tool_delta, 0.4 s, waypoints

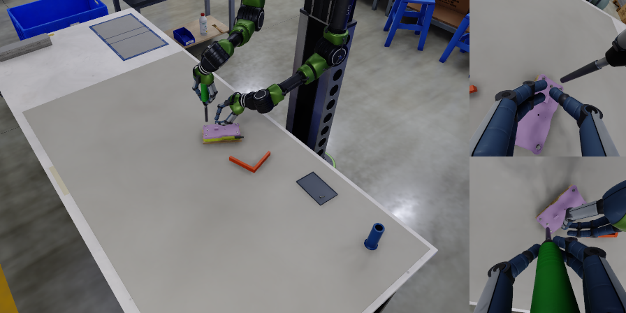R -127 1013 1298, 1 100 -2, 87 -2 -50, 17, tips 0 -17 146, 12 16 147, -12 17 146. L -73 1108 1271, -69 72 -6, -42 -34 84, 4, tips 0 11 145, 12 -9 146, -12 -11 147. Base. Camera 1995, 0 73 69, 100 0 0

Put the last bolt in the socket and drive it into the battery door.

R500500520500500500485t500510497i500495498m500489496 L487493515500500500501t500499500i500500500m500500500 B500500500
